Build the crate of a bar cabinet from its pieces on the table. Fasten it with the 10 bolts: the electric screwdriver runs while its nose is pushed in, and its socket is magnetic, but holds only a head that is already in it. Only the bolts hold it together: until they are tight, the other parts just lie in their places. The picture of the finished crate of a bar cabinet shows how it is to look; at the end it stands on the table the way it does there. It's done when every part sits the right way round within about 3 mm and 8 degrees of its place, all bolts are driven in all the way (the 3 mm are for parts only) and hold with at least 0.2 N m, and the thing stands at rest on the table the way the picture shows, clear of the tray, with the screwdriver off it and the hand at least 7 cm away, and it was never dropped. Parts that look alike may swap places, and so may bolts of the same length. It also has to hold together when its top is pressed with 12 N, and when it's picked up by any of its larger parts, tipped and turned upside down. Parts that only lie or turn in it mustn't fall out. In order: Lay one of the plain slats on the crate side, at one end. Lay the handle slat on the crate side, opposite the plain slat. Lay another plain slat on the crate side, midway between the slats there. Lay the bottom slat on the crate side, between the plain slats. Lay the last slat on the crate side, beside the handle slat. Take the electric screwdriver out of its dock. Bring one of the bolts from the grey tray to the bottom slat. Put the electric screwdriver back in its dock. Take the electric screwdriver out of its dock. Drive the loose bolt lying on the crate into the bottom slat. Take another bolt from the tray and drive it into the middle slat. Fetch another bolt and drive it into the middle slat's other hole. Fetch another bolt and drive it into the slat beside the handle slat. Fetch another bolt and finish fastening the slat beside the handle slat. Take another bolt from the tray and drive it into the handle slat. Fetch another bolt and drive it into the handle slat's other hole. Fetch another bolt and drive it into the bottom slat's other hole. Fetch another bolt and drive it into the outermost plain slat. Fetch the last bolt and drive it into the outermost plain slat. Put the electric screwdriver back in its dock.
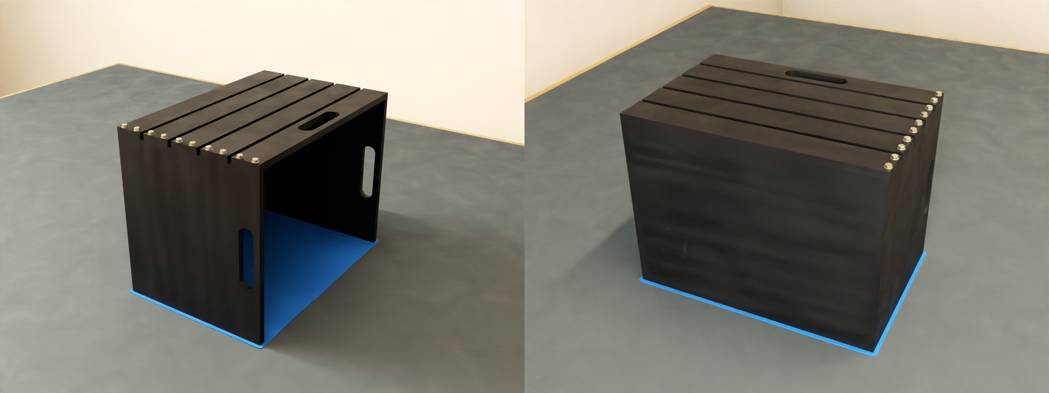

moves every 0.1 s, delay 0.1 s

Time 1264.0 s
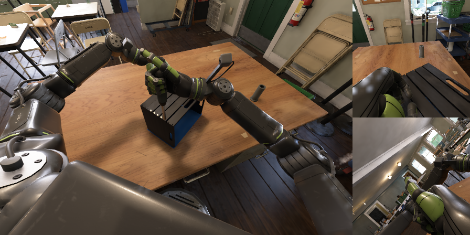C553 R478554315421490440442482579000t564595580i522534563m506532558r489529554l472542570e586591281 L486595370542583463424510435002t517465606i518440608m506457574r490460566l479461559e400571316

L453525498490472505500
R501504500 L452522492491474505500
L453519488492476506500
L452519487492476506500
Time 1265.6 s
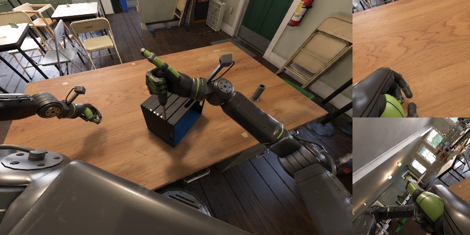C553 R479554316421490440442482579000t564595580i522534563m506532558r489529554l472542570e587590281 L410631342545589492544471415002t517465606i518440608m506457574r490460566l479461559e376531271

L464512466496485507500
L464508464497485507500
R501503499 L464505461497486508500
L466504460496486509500
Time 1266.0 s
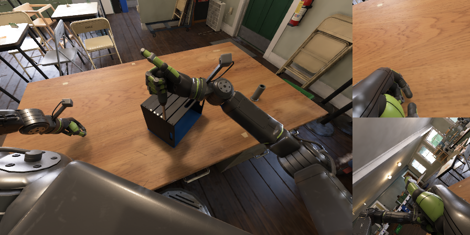C553 R478554316421490440442482580000t564595580i522534563m506532558r489529554l472542570e587590281 L393637328538593497565471429002t517465606i518440608m506457574r490460566l479461559e376528263

R501504500 L466504460496486508500
L466504460497487508500
L467505459497487509500
L468506459497486509500
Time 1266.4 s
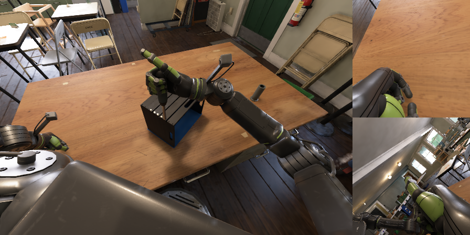C553 R479555316421490440442482579000t564595580i522534563m506532558r489529554l472542570e587591281 L377639311527596499581477446002t517465606i518440608m506457574r490460566l479461559e376526253

R501504500 L467506460497486508500
L468505462497487508500
L470504464497488508500
L478502473497491506500
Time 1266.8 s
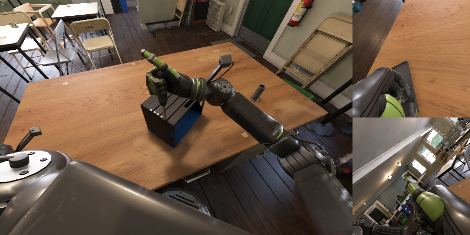C553 R479555316421490440442482579000t564595580i522534563m506532558r489529554l472542570e587591281 L363642294515599499592485464002t517465606i518440608m506457574r490460566l479461559e377527244

L485501482498494504500
L492500491499496502500
L498499497
R501502500
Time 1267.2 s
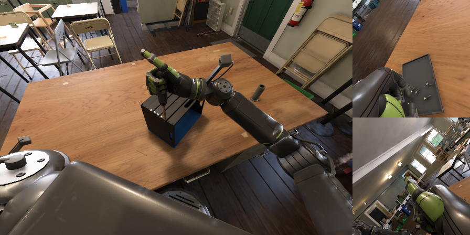C553 R479555316421490440442482579000t564595580i522534563m506532558r489529554l472542570e587591281 L355643286509600498596490474002t517465606i518440608m506457574r490460566l479461559e378527241

R501501501
R501500500499500500500
R500498500
hold
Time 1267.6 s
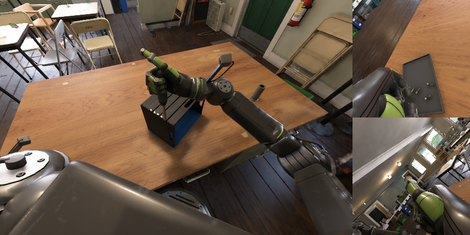C553 R479554316421490440442482579000t564595580i522534563m506532558r489529554l472542570e587590281 L355643285509600498596490474002t517465606i518440608m506457574r490460566l479461559e378527241

R501499500
hold
hold
hold
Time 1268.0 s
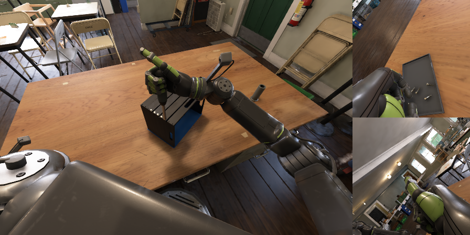C553 R478554316421490440442483579000t564595580i522534563m506532558r489529554l472542570e587590281 L355643285509600498596490474002t517465606i518440608m506457574r490460566l479461559e378527240

hold
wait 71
L501499500
R501498499 L501503503500498502500
R501496499500500500500 L501508507501495505500e494518502
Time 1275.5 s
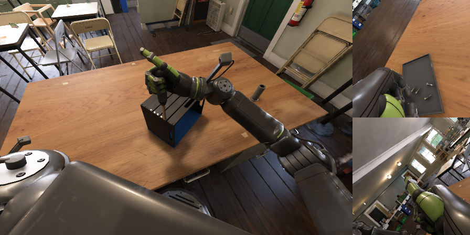C553 R478554316421490440442483579000t564595580i522534563m506532558r489529554l472542570e587590281 L355643285509600498596491475002t517465606i518440608m506457574r490460566l479461559e378527241

R501492500 L501513510501492507500
R500488500 L501517512501490507500
R500486500 L501517509501493505500
R500483500 L500514504501497503500
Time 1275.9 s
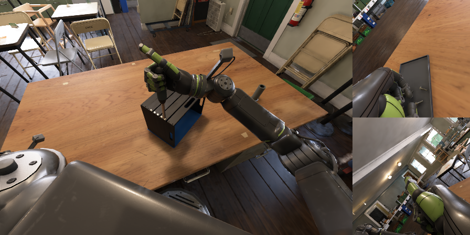C553 R478551316421490440442483579000t564595580i522534563m505532558r488529554l472542570e587589282 L355650290500600500599500486002t517465606i518440608m506457574r490460566l479461559e375537244

R501484499 L500509500
R502488498 L501505499
R503494494
R503498488
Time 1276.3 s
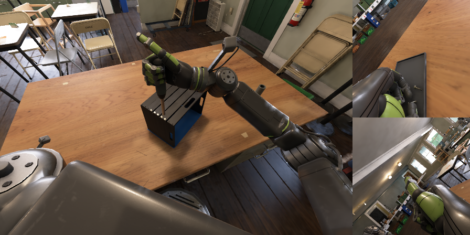C553 R478546315421490440442483579000t564595580i522534563m505532558r488529554l472542570e587585284 L355654290499600500599501487002t517465606i518440608m506457574r490460566l479461559e374541247

R504499479
R505499474e516495494 Lt500497500i500505500
R504499476 Lt500496500
R503499483 Li501505500
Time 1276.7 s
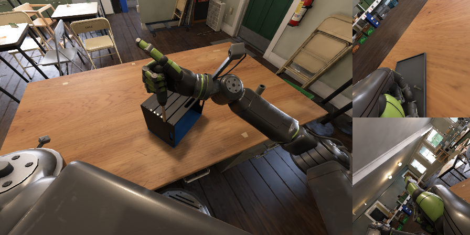C553 R479546307421490440442483580000t564595580i522534563m505532558r488529554l472542570e592584282 L354653290499600500599501487000t517464606i518443608m506457574r490460566l479461559e373541247

R502499491501500499500 Li501505500
R502499497 Lt500499500
Lt500497500
Lt500500499i500501499
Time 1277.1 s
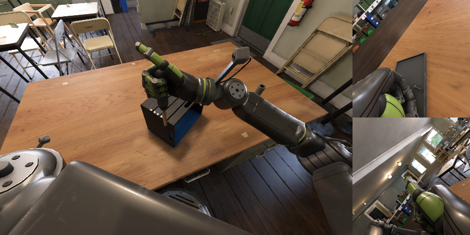C553 R480546304420491440442483580000t564595580i522534563m505532558r488529554l472542570e595583280 L354653290499600500599501487000t517461606i519448608m506457574r490460566l479461559e373541247

Lt500499498i500502498m500500498r500500498l500500498
Lm500500497r500500497
L501499500t500498499i500503499m500500497l500500497
Lm500500497r500500497
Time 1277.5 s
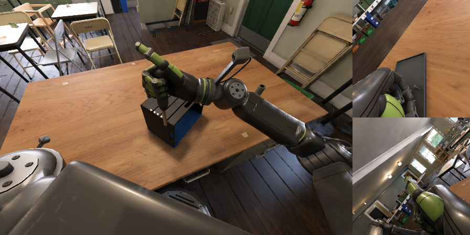C553 R480546304420491440442483580000t564595580i522534563m505532558r488529554l472542570e595583280 L355653290499600500599501487000t517461605i519448607m507457572r490460563l479461558e373541247

Lm500500497l500499498
Lr500499498l500499498
Lt501497499m500500498
Lr500499499
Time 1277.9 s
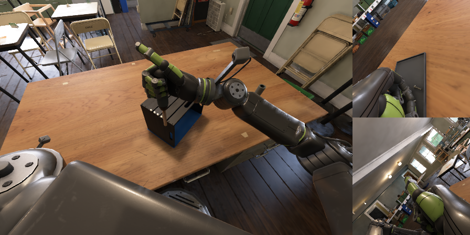C553 R480546304420491440442483580000t564595580i522534563m505532558r488529554l472542570e595583280 L355653290499600500599501487000t517461606i519449608m507457568r490459561l478460555e373541247

hold
hold
L501498500t500498499
L501496499
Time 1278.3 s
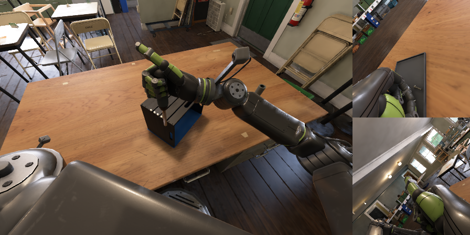C553 R480546304420491440442483580000t564595580i522534563m505532558r488529554l472542570e595583280 L355653290499600500599501487000t518461606i519449608m507456567r490459560l479460554e373541247

L501491499
L500486499
L500486499
L501489499
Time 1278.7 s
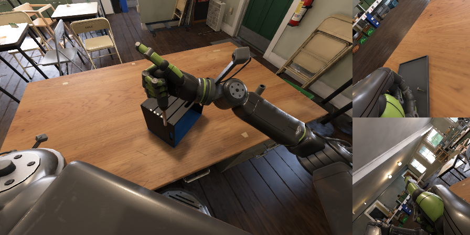C553 R480546304420491440442483580000t564595580i522534563m505532558r488529554l472542570e595583280 L355649290499600500599501487000t518461606i519449608m507456567r490459560l479460554e374539246

L501493500
hold
hold
hold
hold
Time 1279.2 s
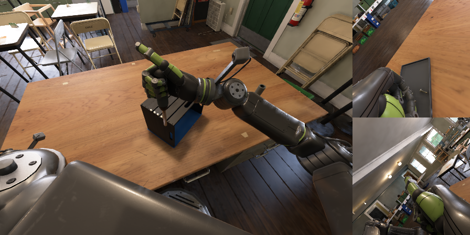C553 R480546304420491440442483580000t564595580i522534563m505532558r488529554l472542570e595583280 L355647290499600500599501487000t518461606i519449608m507456567r490459560l479460554e375537244

hold
Li501503498
hold
L501496500
L501491500
L503485502499501500500
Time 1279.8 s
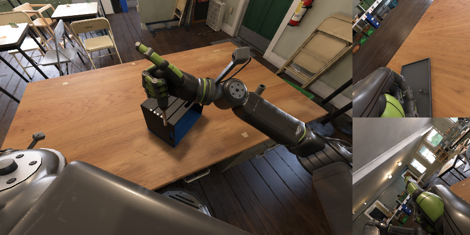C553 R480546304420491440442483580000t564595580i522534563m505532558r488529554l472542570e595583280 L355647290499600500599501487000t518461606i520449608m507457567r490459560l479460554e375537244

L507478508498503499500
L512474519495507499500
L517474531493512498500
L522477539491515497500
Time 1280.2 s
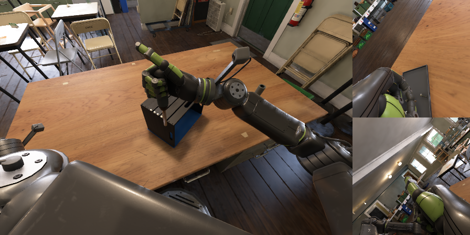C553 R480546304420491440442483580000t564595580i522534563m505532558r488529554l472542570e595583281 L358637296500600495598499480000t518461606i520449608m507457567r490459560l479460554e376531244

L526478542490516497500
L529478543489517496500e497502523
L531477542489518496500
L532477539490518496500t500498500
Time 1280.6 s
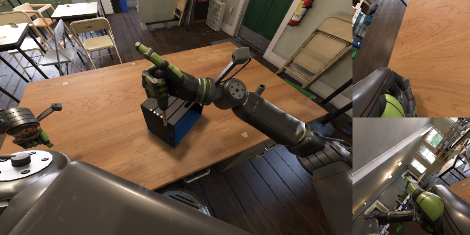C553 R480546304420491440442483580000t564595580i522534563m505532558r488529554l472542570e595583280 L369628313502598480590489458000t518461606i520449608m507457567r490459560l479460554e375529253

L534478537490519495500
L535479536490520495500
L536479535490521495500
L536481533491522494500
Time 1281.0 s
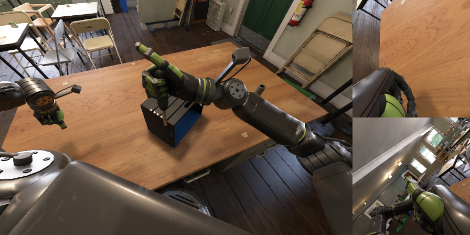C553 R480546304420491440442483580000t564595580i522534563m505532558r488529554l472542570e595583280 L384619329500594465573476437000t517461606i520449608m507457567r490459560l479460554e374533264

L536484530491522494500
L537488526491522494500
L537491522492523493500
L537493518493523493500
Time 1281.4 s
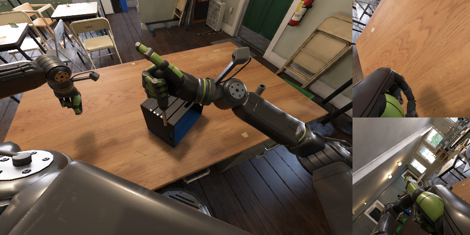C553 R480546304420491440442483580000t564595580i522534563m505532558r488529554l472542570e595583280 L397613340495589454551462422000t517461606i520449608m507457567r490459560l479460554e375542277

L536493516493523494500
L536492514493523493500
L536492513494523493500
L537490513495523493500
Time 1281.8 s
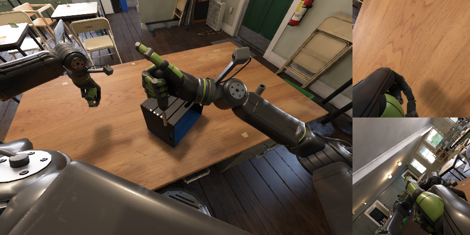C553 R480546303420491440442483580000t564595580i522534563m505532558r488529554l472542570e595583280 L414610348486583447513448415000t517461606i520449608m507457567r490459560l479460554e379552289

L537490512495523493500
L536488510496523492500e516511526
L536487508496523492500
L535485507497523492500
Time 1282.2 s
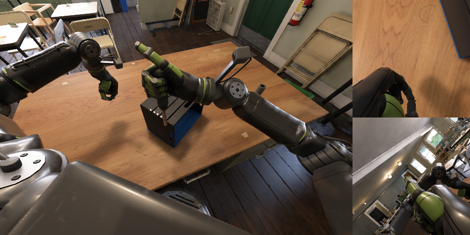C554 R480545303420491440442483580000t564595580i522534563m505532558r488529554l472542570e595582280 L429605353476582448478443421000t517461606i520449608m507457567r490459560l479460554e385558300

L534486506497523492500
L534485505497523492500
L534483504498523491500
L533484502499523491500
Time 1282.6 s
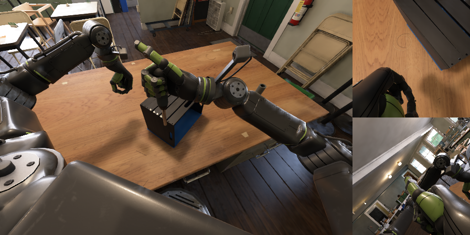C554 R480545303420491440442483580000t564595580i522534563m505532558r488529554l472542570e595582280 L443599357469583453446444437000t517461606i520449608m507457567r490459560l479460554e393561310

L533487500499523491500t501498499
L531490497499522491500
L528492494500523491500
L526494492501523491500
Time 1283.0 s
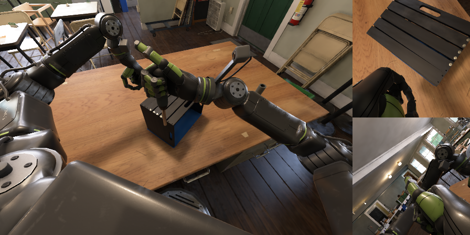C554 R480545303420491440442483580000t564595580i522534563m505532558r488529554l472542570e594582280 L456595357466587463422452460000t518461606i520449608m507457567r490459560l479460554e400563317

R500498498 L527495491501523490500
L526496489501522490500
L526497488501522490500
L524498486501522489500
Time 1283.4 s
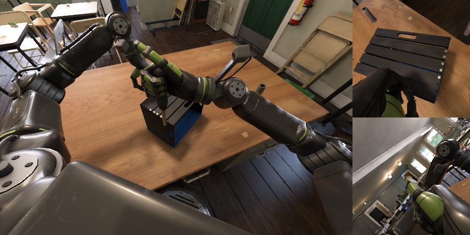C554 R479545303420491440442483580000t564595580i522534563m505532558r488529554l472542570e594582280 L466593354468591475408463486000t518461606i520449608m507457567r490459560l479460554e405565321

L523499484502522489500
L523500483503522489500
L523500483503522489500
L522499482502522489500
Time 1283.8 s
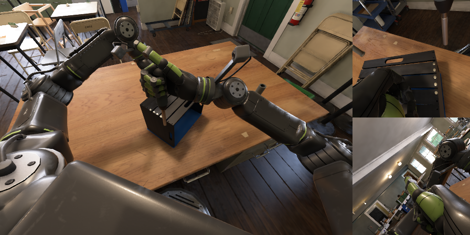C554 R479545303420491440442483580000t564595580i522534563m505532558r488529554l472542570e594582280 L478594348478597489404480520000t518461606i520449608m507457567r490459560l479460554e409568322

L520499481503521488500
L518500481503520488500
L517502483503519489500
L514506486502516491500
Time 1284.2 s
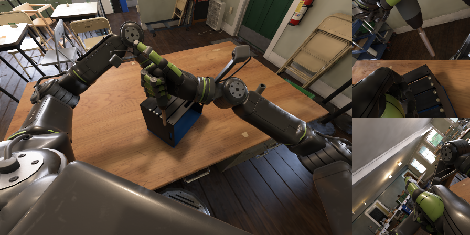C554 R479545303420491440442483580000t564595580i522534563m505532558r488529554l472542570e594582280 L487594341493600498413495549000t518461606i520449608m507457567r490459560l479460554e411572323

L510510489501511494500
L506512493501506497500
L503510496
L501506498500500500500
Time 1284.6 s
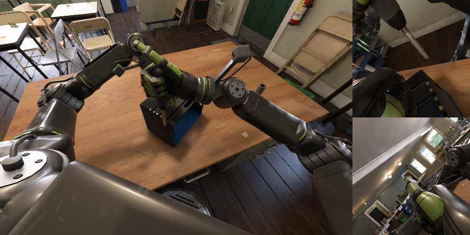C554 R479545303420491440442483580000t564595580i522534563m505532558r488529554l472542570e594582280 L491599338500600500421500561000t518461606i520449608m507457567r490459560l479460554e413576322

L500502499
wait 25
Lt500498499
L501500499
L501502499
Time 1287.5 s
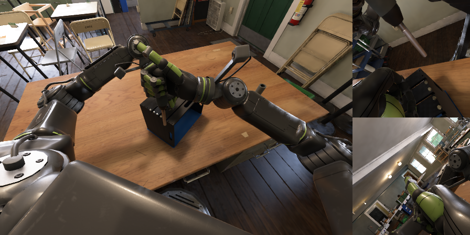C554 R479545303420491440442483580000t564595580i522534563m505532558r488529554l472542570e594582280 L491600338500600500421500561000t518461606i520449608m507457567r490459560l479460554e412577322

L501504499
L500506498
L500505498
L501503499
